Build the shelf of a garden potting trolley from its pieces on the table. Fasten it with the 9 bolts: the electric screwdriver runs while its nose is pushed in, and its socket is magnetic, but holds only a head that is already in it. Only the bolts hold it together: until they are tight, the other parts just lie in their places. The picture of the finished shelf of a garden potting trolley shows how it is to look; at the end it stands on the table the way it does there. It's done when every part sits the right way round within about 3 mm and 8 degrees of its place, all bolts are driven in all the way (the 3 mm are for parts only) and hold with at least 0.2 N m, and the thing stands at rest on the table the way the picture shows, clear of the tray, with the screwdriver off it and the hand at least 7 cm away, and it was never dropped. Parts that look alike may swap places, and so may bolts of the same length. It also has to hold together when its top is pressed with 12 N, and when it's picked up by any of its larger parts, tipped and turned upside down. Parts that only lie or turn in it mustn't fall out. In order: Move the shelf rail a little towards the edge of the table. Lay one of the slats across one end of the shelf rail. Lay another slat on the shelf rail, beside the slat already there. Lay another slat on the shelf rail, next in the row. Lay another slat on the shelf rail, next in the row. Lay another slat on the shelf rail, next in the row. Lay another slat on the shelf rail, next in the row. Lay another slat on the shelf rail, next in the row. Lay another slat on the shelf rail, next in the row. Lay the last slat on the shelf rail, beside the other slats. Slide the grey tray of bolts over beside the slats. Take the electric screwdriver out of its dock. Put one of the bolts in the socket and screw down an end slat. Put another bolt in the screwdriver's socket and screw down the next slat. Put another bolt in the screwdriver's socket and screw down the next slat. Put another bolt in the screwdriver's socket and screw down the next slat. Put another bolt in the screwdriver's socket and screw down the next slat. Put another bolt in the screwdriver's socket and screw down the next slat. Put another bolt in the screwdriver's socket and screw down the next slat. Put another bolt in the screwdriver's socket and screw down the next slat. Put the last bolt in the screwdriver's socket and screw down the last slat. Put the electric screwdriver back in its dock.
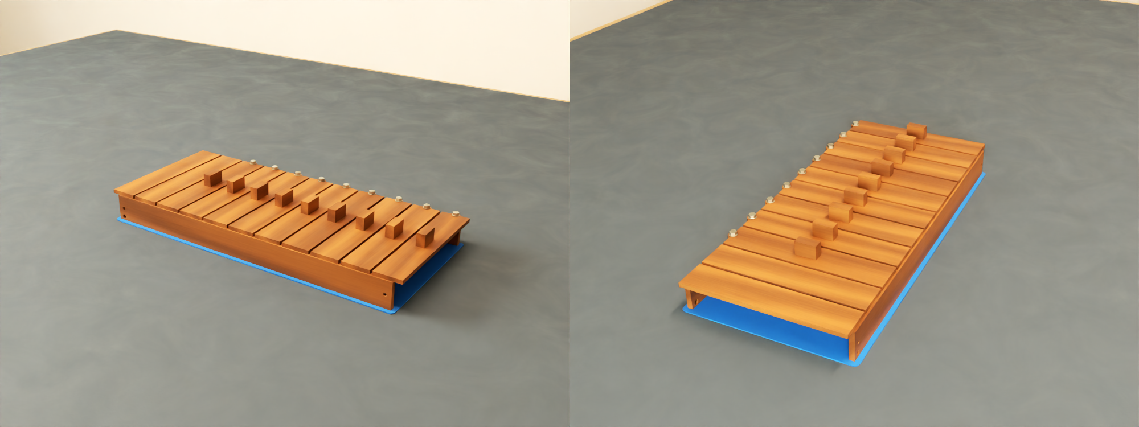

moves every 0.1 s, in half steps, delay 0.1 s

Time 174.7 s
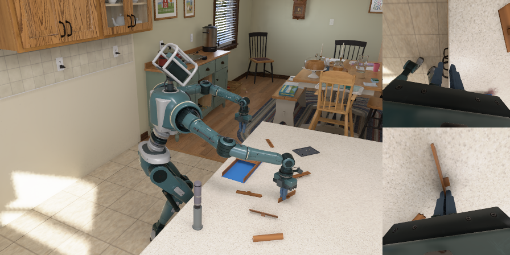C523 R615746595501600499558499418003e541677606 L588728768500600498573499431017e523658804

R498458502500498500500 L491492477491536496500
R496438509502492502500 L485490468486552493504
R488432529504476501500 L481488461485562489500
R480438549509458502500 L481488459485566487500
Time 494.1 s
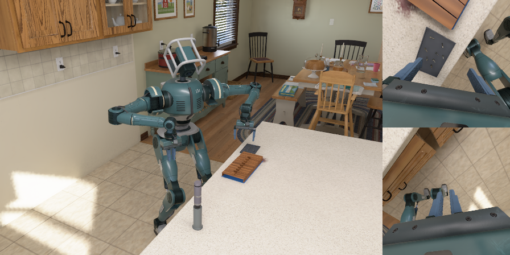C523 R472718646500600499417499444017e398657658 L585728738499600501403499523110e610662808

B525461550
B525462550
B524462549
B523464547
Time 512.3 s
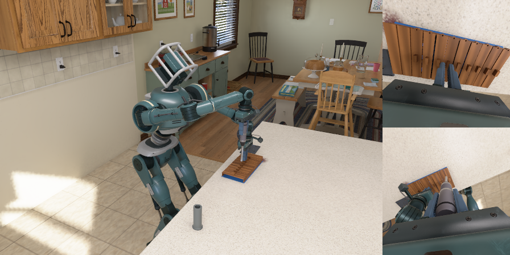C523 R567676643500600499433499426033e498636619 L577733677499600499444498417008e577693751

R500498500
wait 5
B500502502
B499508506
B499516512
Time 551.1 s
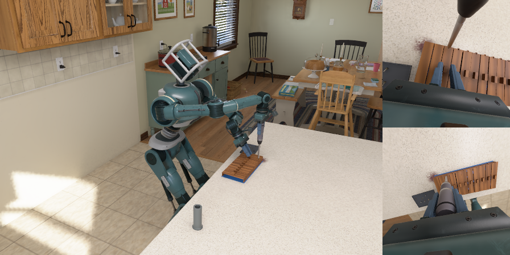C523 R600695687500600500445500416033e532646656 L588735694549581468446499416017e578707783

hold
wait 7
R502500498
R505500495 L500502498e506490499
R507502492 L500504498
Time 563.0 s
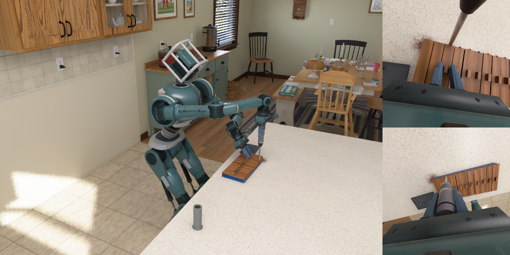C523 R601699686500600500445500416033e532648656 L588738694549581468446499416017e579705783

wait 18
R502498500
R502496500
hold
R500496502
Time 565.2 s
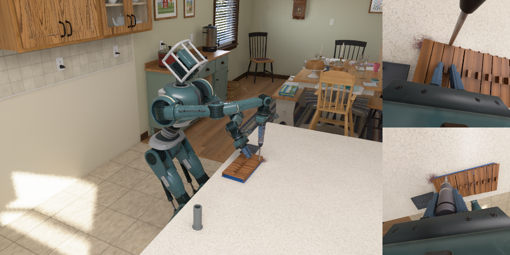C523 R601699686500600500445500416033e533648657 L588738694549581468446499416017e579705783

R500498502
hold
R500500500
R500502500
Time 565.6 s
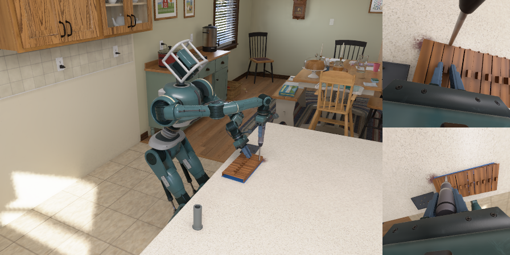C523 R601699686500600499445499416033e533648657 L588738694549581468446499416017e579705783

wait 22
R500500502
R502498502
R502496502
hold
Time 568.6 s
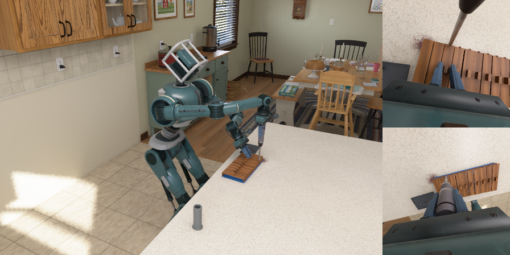C523 R602699686500600499445500416033e533648657 L588738694549581468446499416017e579705783

hold
hold
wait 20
L500500500500500500482
R502504500
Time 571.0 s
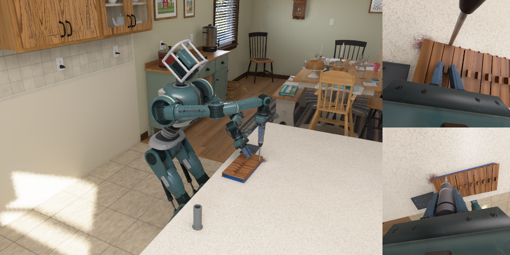C523 R601699686500600499445500416033e533648657 L588738694549581468446499416017e579705783

hold
R500506500
L500504500
L500508500
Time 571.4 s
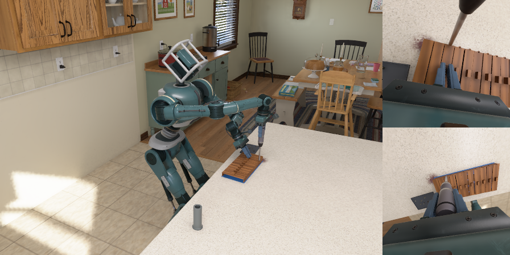C523 R601699686500600499445500416033e533648657 L588738694549581468446499416007e579705783

R502506500 L500512500
L500514500
hold
R502508500
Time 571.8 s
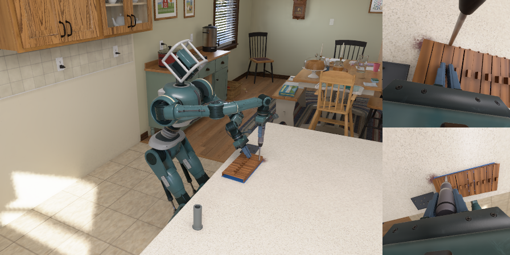C523 R601699686500600499445500416033e533648657 L588738694550580468446499416007e579705783

hold
R502508500
R502508500 L500512500
R502510500
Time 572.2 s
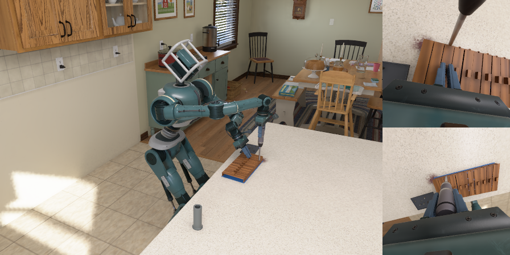C523 R601699686500600499445500416033e533648657 L588738694550580467446499416007e579705784

hold
hold
hold
L500514500
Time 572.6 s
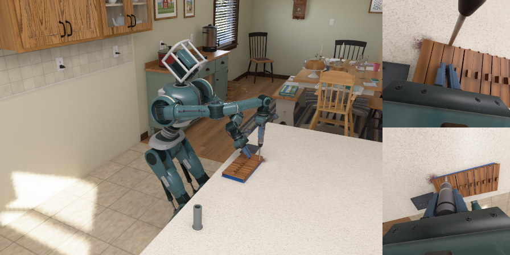C523 R601699686500600499445500416033e533648657 L588738694550580467446499416007e579705784

hold
hold
L500512500
R502508500
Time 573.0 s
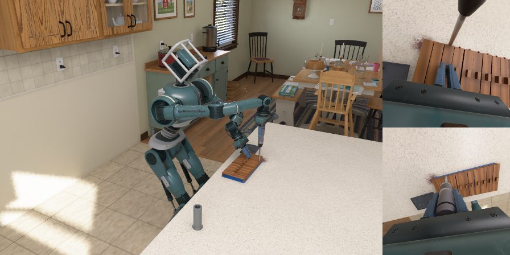C523 R601700686500600499445500416033e533648657 L588738694550580467446499416007e579705783

hold
hold
hold
L500514500
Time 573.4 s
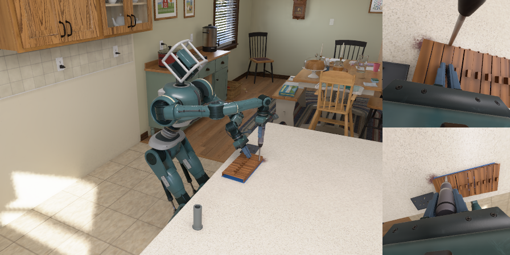C523 R601700686500600499445500416033e533648657 L588738694550580467446499416007e579705783

R502508500
L500512500
hold
hold
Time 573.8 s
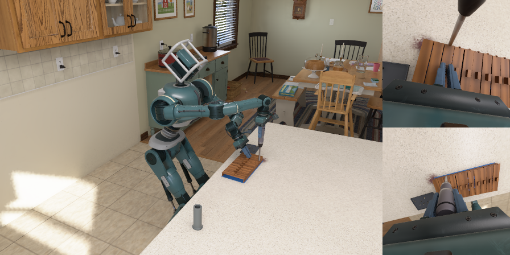C523 R601700686500600499445500416033e533648657 L588738694550580467446499416007e579705783

R502508500 L500512500
hold
L500514502
hold
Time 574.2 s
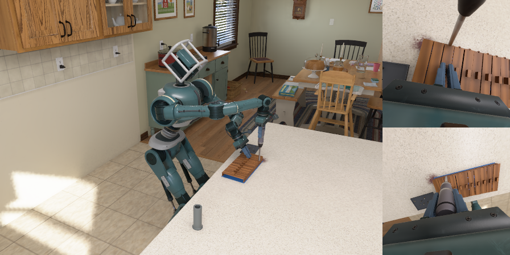C523 R601700686500600499445500416033e533648657 L588738694550580468446499416007e579706783

hold
R502508500
hold
hold
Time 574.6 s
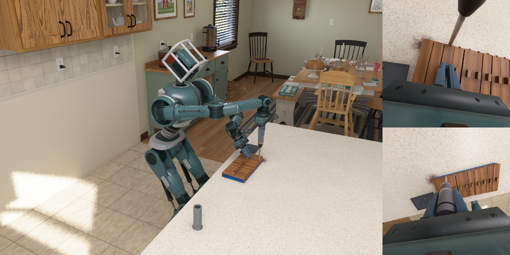C523 R601700686500600499445500416033e533649657 L588738694550580467446499416007e578706784

R502508500
hold
hold
R502508500
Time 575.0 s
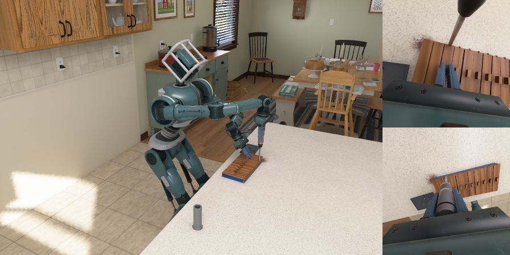C523 R601700686500600499445500416033e533649657 L588738694550580467446499416007e578706784

hold
hold
R502508500
hold
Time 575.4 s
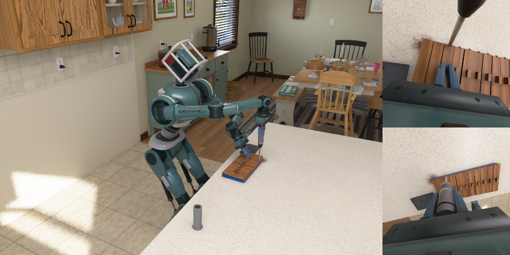C523 R601700686500600499445500416033e533649657 L588738694550580467446499416007e578706784

hold
R502508502
hold
R502510502
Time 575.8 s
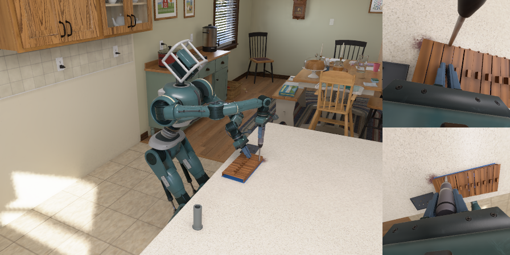C523 R601700686500600500445500416033e533649656 L588738693550580467446499416007e578706784

R502508500
hold
hold
hold
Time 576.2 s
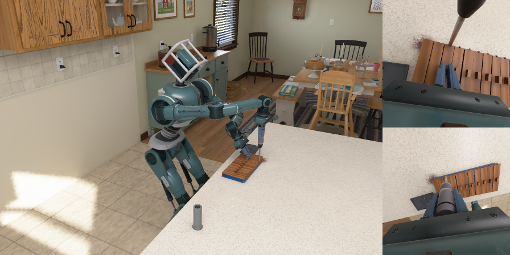C523 R601700686500600499445500416033e533649657 L588738694550580467446499416007e578706784

hold
Le465540501
hold
hold
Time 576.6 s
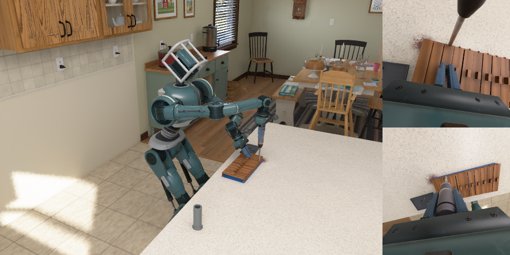C523 R601700686500600499445500416033e533649657 L588738694550580467446499416007e576708784

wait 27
R502506500
R502502500
R502496500
R502488500
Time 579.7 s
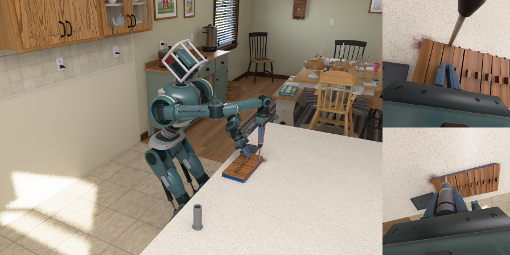C523 R601700686500600499445500416033e533649656 L588738694550580467446499416007e574710784

R502474500
R502456500 L500514502502500502514
R502458500 L500510500502500502511
R502472500 L500506500e508492498
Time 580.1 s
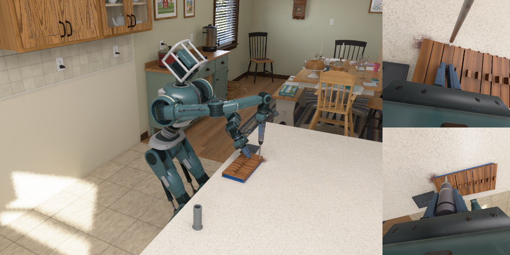C523 R602694686501600500445500416033e532646657 L588739694550580468446499416011e574710783

R500484500 L502500502502500502500
Le515482501
L502498502
hold
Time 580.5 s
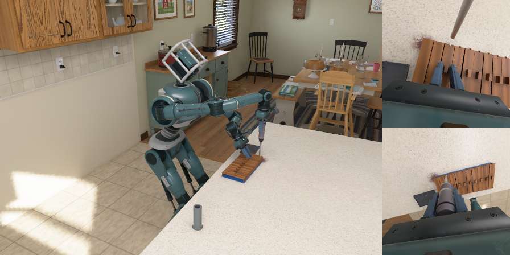C523 R602691686500600500445500416033e532644658 L588738694549581468446500416018e576708783

L496496501
L494488501500500500495e512486499
L491470504e524468497
L488454509500500500495e534452497
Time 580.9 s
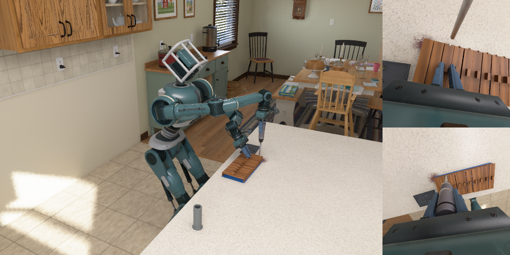C523 R602692686500600500445500416033e532644658 L588737694549581468446500416013e578706783

L491458533511514504500
L503474563528530506500e531446549
L518492584539544508500
L526504593541552512500
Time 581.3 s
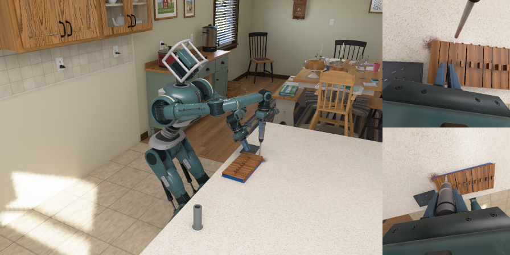C523 R602691686500600500445500416033e532644658 L587729703542586472435508425007e584696787

L529510596540558516500
L528508600538560516500
L528508602537562519500
L530510600533562520500
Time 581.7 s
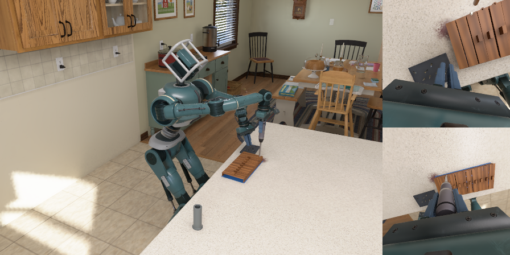C523 R602692686500600500445500416033e532644658 L592731724523596484409516462007e586685805

L531512598527562523500
L529514596525562523500
L520522575518548519500
L512534547511530512500
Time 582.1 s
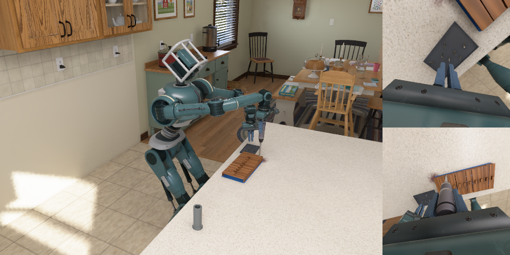C523 R602692686500600500445500416033e532644658 L598733744503600497400503506007e583677818

L505534522506516507500
L501524506
L500512500
hold
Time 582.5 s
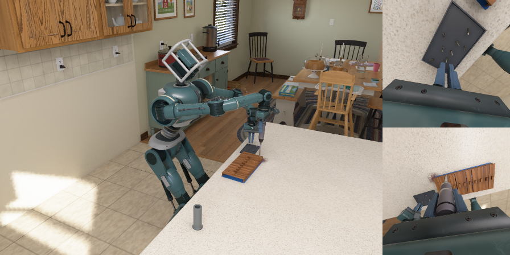C523 R602692686500600500445500416033e532644658 L599739748498600500401498517007e581678821

L500502500
hold
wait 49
L500504502500498500500
L499510504500494500500
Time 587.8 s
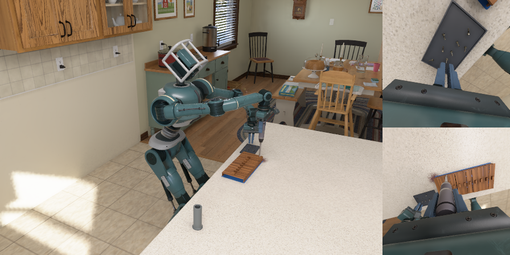C523 R602692686500600500445500416033e532644658 L599739748499600500401499516007e581678820

L499520504500490500500
L499528504500488500500
L498528502500490500500
L498522502
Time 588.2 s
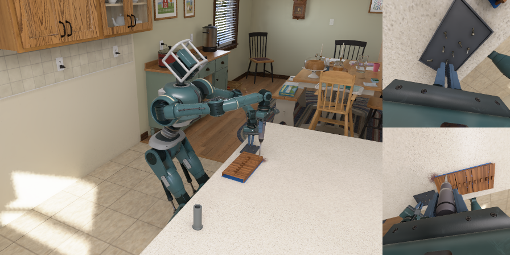C523 R602692686500600500445500416033e532644658 L599744749498600501400498509007e581679821

R500498500 L500514500
L500508500
hold
L498502500500500500493
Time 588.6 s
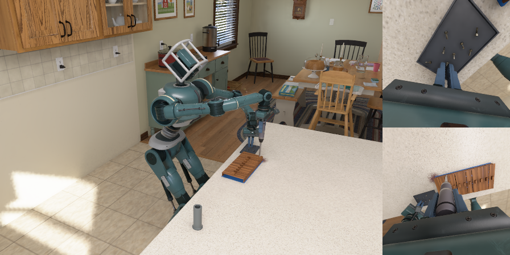C523 R602692686500600500445500416033e532644658 L599746749499600500400499508008e580680821

hold
hold
hold
hold
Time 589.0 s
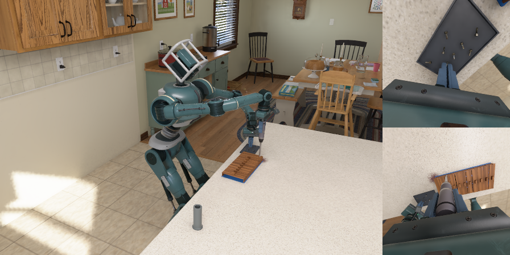C523 R602692686500600500445500416033e532644658 L599746749499600500400499508002e580680821

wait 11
R500496500 L500498500
R500492500 L498490500
R498486502 L500474500
R496476501 L501454496496500501500
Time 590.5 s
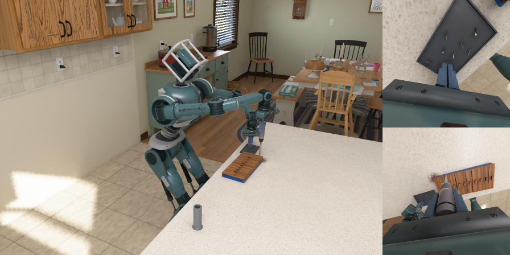C523 R602691685500600500445500416033e532644658 L599745749498600501400498508002e580680821

R496470501 L501440484489502504500
R494466501 L495440456474510514500
R489464504 L491448428456516522500
R483466506 L491468408440520527500
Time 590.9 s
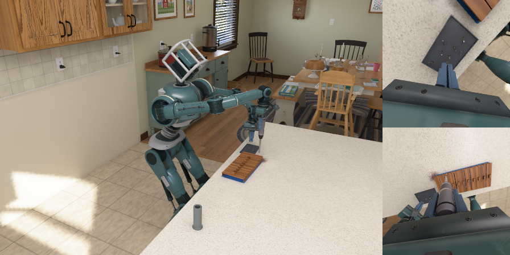C523 R601685686500600500445500416033e532641658 L598734743492599488401494513002e581677822

R478470505 L490482396431520529500
R473476506 L489488390426520528500
R469482507 L491486389424518526500
R468486505 L492484393421516523500
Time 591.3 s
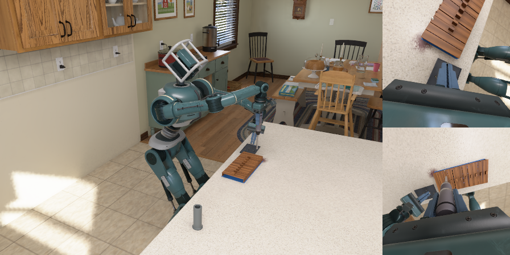C523 R596680687501600500445500416033e530638655 L597729722469578446407486533002e580682820

R470488504 L492482397421514521500
R478490503 L494480403426510518500
R486492501 L491482412437506513500
L487486429457502509500
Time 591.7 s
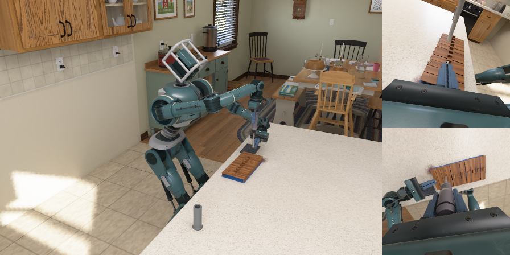C523 R590678688501600500445500416033e527636650 L596725701455535418412496547002e578698809

R496498501 L484490446475502505500
L483494459
L483498467
L487500478
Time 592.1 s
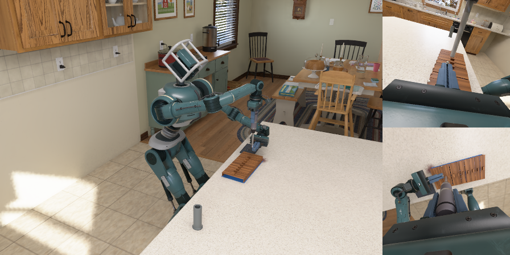C523 R590677688500600500445500416033e527636649 L593724690453519414412501548002e575706798

L493500485
L497500495
hold
hold
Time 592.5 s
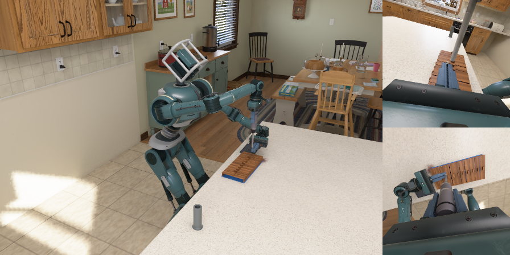C523 R590677688500600500445500416033e527636649 L592724687453520414412501548002e575707796

hold
hold
R500498500
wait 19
R502498500
R505502497
R507504494
R507506494
